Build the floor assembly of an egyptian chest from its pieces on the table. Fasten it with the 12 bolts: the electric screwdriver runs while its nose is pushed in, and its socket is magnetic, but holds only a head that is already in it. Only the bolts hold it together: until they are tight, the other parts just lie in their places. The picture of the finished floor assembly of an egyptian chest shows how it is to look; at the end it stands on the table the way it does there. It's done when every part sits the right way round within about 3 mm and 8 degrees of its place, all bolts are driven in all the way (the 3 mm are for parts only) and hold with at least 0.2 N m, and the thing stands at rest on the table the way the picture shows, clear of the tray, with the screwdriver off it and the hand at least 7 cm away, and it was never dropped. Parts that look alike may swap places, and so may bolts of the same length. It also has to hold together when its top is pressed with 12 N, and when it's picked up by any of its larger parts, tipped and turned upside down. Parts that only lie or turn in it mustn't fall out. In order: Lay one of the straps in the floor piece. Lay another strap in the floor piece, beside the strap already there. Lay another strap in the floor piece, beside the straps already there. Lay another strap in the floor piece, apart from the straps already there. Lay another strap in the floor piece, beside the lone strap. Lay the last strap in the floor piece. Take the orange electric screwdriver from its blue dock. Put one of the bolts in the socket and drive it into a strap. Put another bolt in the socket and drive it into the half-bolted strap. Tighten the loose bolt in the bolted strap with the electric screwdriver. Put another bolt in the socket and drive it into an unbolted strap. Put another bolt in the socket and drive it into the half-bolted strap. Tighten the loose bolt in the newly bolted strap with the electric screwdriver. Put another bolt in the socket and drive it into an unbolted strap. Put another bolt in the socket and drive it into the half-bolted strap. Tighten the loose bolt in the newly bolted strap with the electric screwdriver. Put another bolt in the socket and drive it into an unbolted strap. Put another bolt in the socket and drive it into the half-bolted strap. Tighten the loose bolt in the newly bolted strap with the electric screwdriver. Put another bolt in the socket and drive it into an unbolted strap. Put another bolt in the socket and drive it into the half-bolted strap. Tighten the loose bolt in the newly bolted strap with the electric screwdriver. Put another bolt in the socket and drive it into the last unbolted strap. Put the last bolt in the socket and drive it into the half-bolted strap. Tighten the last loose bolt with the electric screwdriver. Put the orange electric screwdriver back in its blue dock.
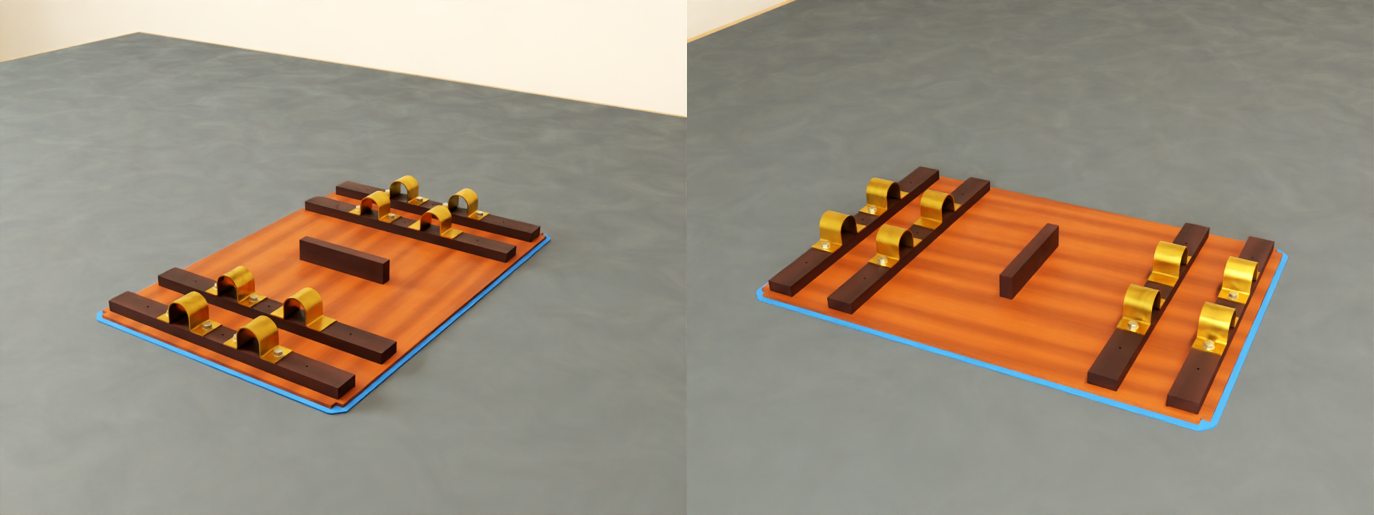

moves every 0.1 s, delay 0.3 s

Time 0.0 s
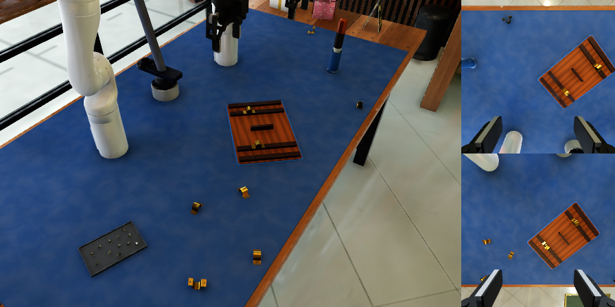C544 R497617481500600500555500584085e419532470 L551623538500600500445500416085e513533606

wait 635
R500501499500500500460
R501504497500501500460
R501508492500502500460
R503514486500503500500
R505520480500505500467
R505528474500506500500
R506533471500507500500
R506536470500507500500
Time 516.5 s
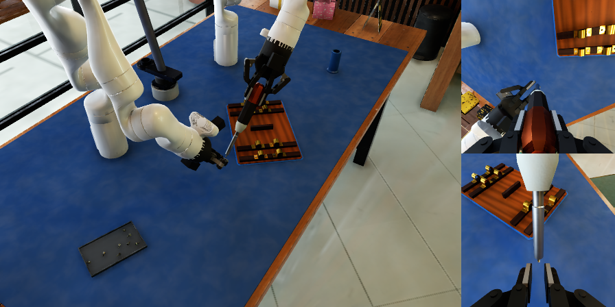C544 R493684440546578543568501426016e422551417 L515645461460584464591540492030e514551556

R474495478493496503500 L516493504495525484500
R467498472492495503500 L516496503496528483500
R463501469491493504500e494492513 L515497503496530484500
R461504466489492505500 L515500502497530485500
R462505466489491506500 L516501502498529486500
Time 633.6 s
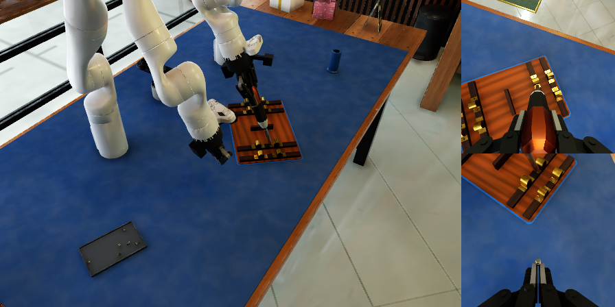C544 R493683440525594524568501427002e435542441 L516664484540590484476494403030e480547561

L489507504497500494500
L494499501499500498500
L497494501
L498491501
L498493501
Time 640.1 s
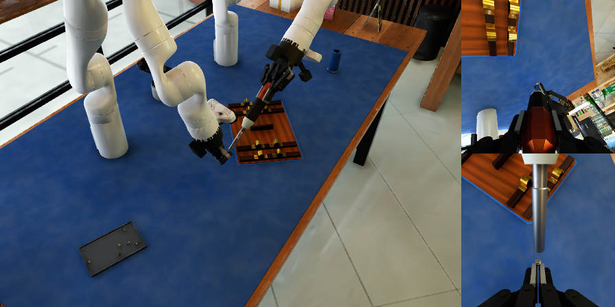C544 R493683440525594524568500427002e435542441 L522650467450570449537464414030e531550566

L500499500
hold
hold
hold
hold
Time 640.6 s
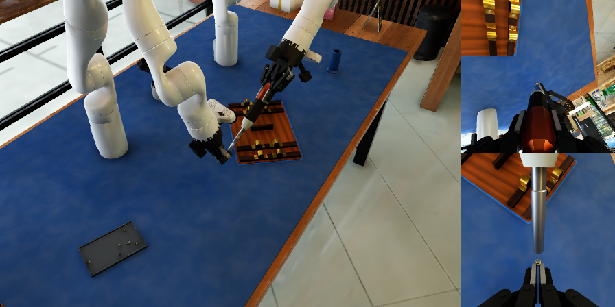C544 R493683440525594524568500427002e435542441 L522650467450570450537465414030e531550565

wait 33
L500500500
L499502499
L497505497
L494507496
L494507496
R500499500 L496506496
L498504497
L498502498
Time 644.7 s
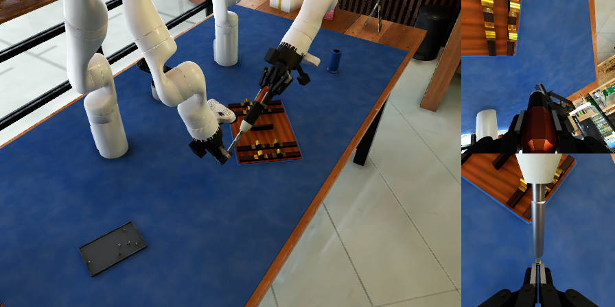C544 R493683440525594524568500427002e435542441 L521652466450570450537465414030e531551564

L498501499
L498500499
L497498498500500500500
L496496497501500499500
L493493494503500496500
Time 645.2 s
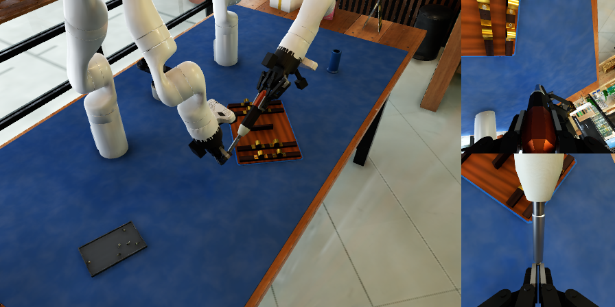C544 R493683440524594523568500427002e435542441 L520654465450570450537465414030e531552563

L490489491506500493500
L488487489507500492500
L487488489507500491500
L489491491508495496500
L495497495509486504500
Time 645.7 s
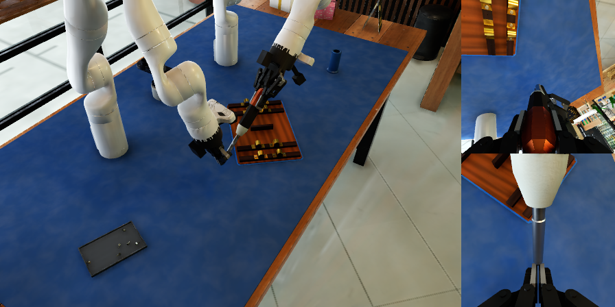C544 R493683440524594523568500427002e435542441 L517651462455578456534469411030e526551561

L499501499509480510500
L499501500510479511500
L498500499510479510500
L498499499510479510500
L500500500510478511500
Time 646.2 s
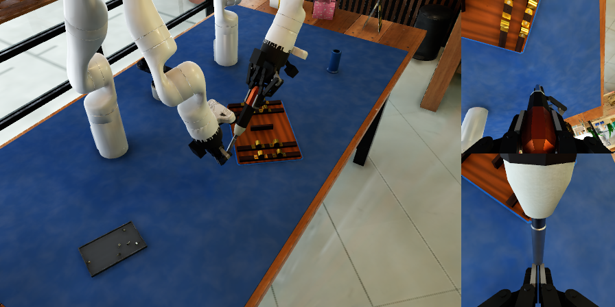C544 R493683440524594523568500427002e435542441 L514648460461584462552486416030e516550557

L499500500511478511500
L499499499511478511500e492503494
L499499499511479510500
L499499499510479510500
L499500499510479510500
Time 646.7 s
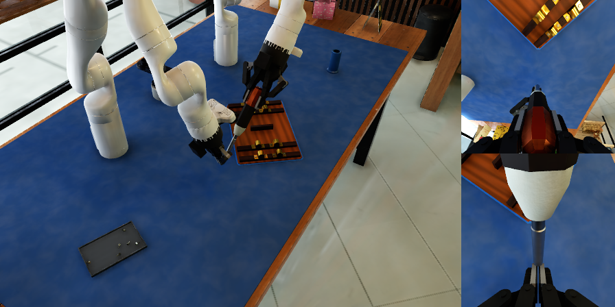C544 R493683440524594523568500427002e435542441 L514648460461584464581513443030e514551555

L499500499510478511500
L499500499511479510500
L499500499508484508500
L499500500
hold
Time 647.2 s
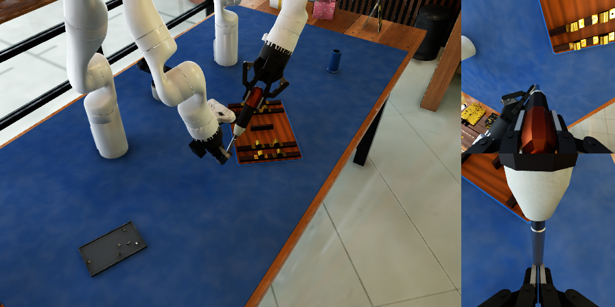C544 R493683440525594523568500427002e435542441 L514648460459584465591537483030e511553553

hold
hold
hold
hold
hold
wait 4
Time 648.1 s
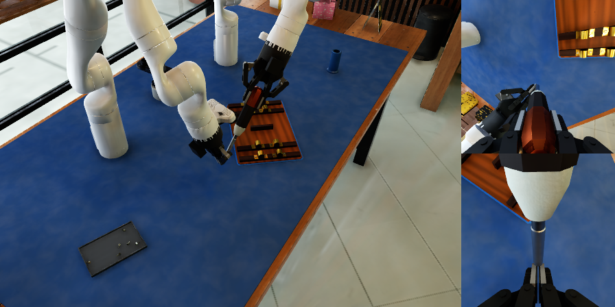C544 R493683440524594523568500427002e435542441 L514648460459584465591542494030e511553552

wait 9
R501500500500500500514
R501500500500500500510
hold
hold
hold
hold
hold
hold
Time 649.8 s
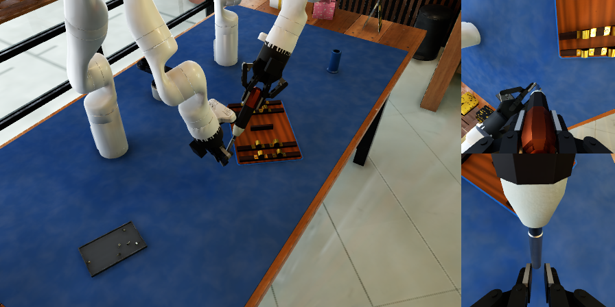C544 R493683440524594523568500427016e435542441 L513648459459584465591542494030e511553552

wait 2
L501497501
L502495502
R500499500 L504493503
R499498500 L507491504499503498500
R499495498500501500500 L509489506498507495500
R496493496501504501500 L511487507497512492500
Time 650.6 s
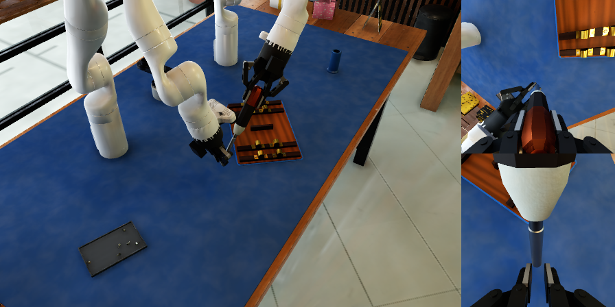C544 R493683440524594523568500427016e435542441 L514647460458584465590542494030e511553552

R493492493501507502492 L512488509496518489500
R488493490502512504500 L514491510495523486500
R484495486503517506500 L515493510495526484500
R479498483503523507500 L515495510496528483500
R477500481503527508500 L513497511497529484500
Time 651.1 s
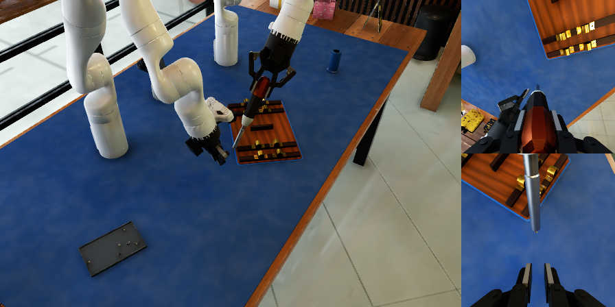C544 R491680438524594523563503422016e433541443 L519642464464588470592528472030e512551554

R477502481504529509500 L513499510497528485500e496499500
R477503480504529510500 L514501509498527487500
R476504480503530509500 L513501509499527488500
R476505480503530509500 L513503509500528488500
R475506480503531509500 L513505509501528488500
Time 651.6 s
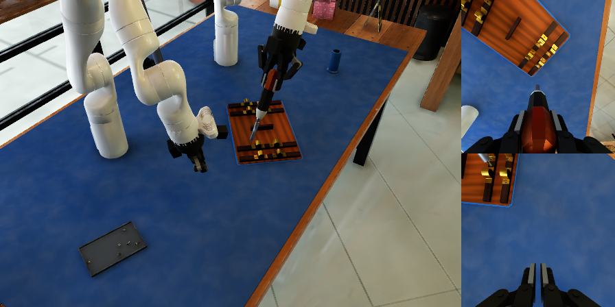C544 R480680428521596519520514403006e431539447 L527641470478595479570501428030e511550556

R475507479502531509500 L513506509502528489500
R474507477501532508500 L513507509503528489500
R473508477501533508500 L513509509503527490500
R472509477501534507500 L511511508503526491500e496503495
R472509478500534507500 L510512507504523493500
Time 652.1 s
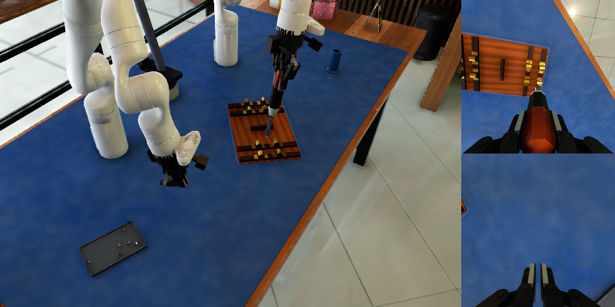C544 R467683417514598514463518409006e433540447 L534643475491599489524492403030e511551555

R472509477500534507500 L507514506503518494500
R474510477500534507500 L506515504502513495500
R474512477499535506500 L503514503502508498500
R474513478498535506500e519512489 L502510501501504499500
R474514478498534506500 L502507501
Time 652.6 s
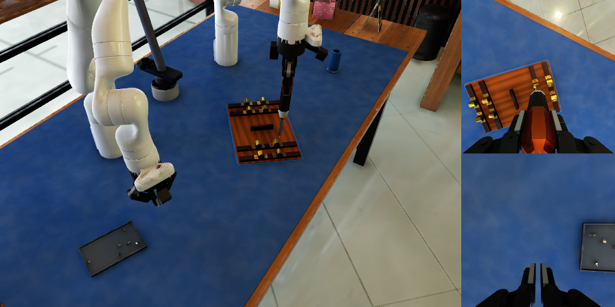C544 R452687405509599508414511450006e438542443 L540650479502600497482497402030e510552553

R476514480498531505500 L501503500
R478513483498527503500 L500500500
R483513486498521502500
R489513491499514502500
R494512495499509502500
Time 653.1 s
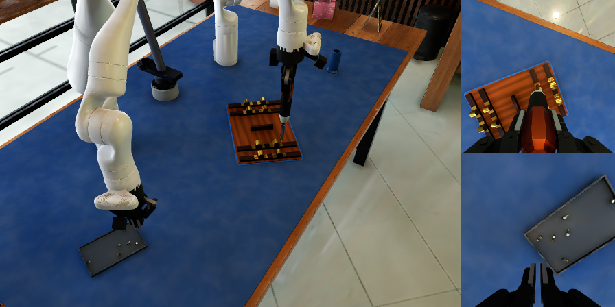C544 R439694394502600502400502508006e446549436 L540655479503600497477498403030e510553552

R497508497
R500505499
hold
hold
hold
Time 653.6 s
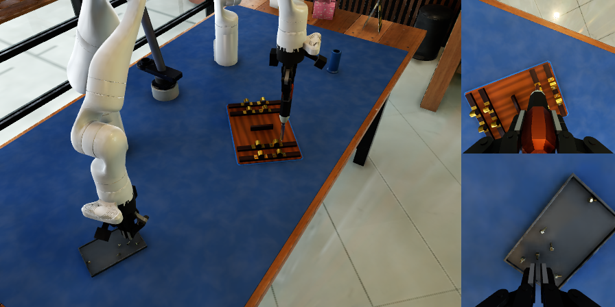C544 R435700390500600500404500528006e450554430 L540655479503600498477498403030e510553552

hold
hold
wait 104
R499501499500498500500 L500500500
R499502499500495500500 L500501500
R499504499500493500500 L500502500
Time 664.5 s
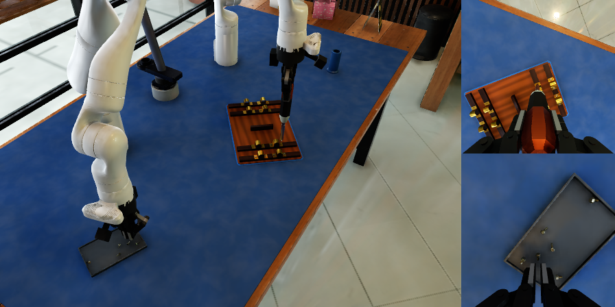C544 R435700390500600500404500527006e450554429 L540655479503600498477498403030e510553552

R500505500500491500500 L500504501
R500506500500493500500 L500505501
R500506500500496499500 L500505501
R499505500 L500504499
R499504500500499500500 L500503500
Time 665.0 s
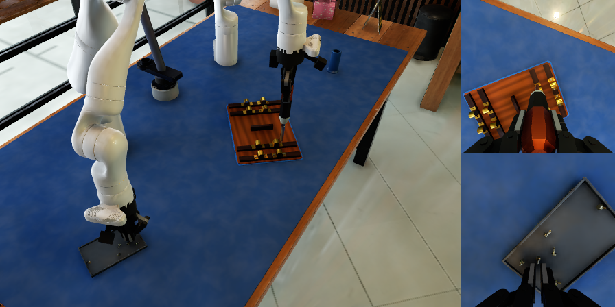C544 R434702389500600500401500516006e449554428 L540657479503600498477498403030e511553551

L500502500
L500500500
L500500500
R500501500500500500495
L500499500
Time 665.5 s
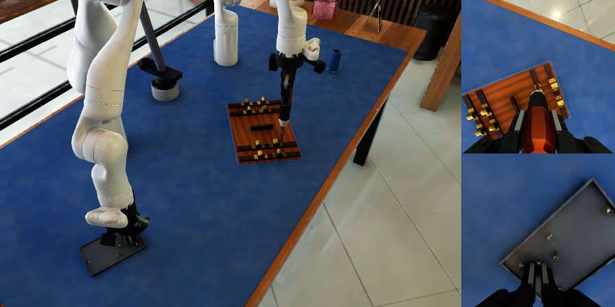C544 R434704389500600500401500514006e448555425 L540659479503600497477498403030e511554551

hold
hold
hold
hold
R500500501
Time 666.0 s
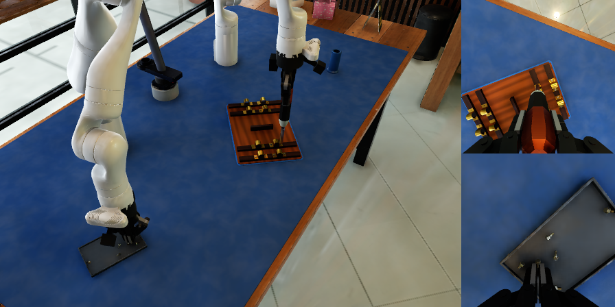C544 R434704389500600500401500513002e447555425 L540659479503600498477498403030e511554551

R500496501
R500492501
R500489499
R500491500
R500494499
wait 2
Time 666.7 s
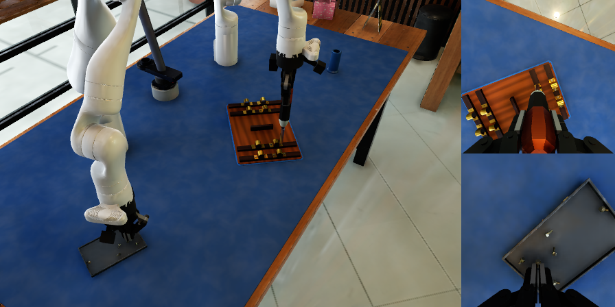C544 R434701390500600500401500513002e447553428 L540659479503600498477498403030e511554551

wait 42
L501499500
L501500500
L501501500
L500502500
hold
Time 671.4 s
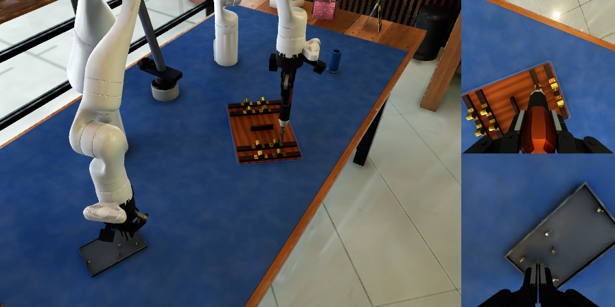C544 R434700389500600500401500514002e447553429 L540659479503600498477498403030e511554551

L500501500
hold
hold
hold
hold
hold
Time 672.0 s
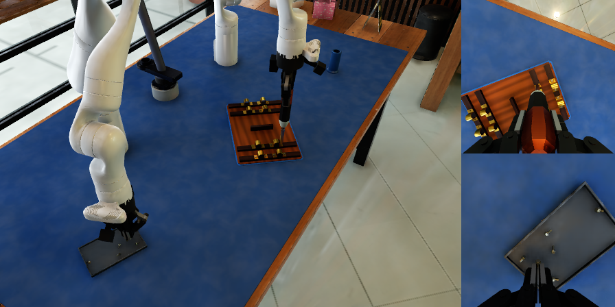C544 R434700389500600500401500514002e447553429 L540660479503600498477498403030e511554550

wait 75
R501498501500499500500
R502496502501498499500 L500502500
R505491504501493498500 L500503500
R510488507502487497500 L500505500
R516485512503481495500 L500505500
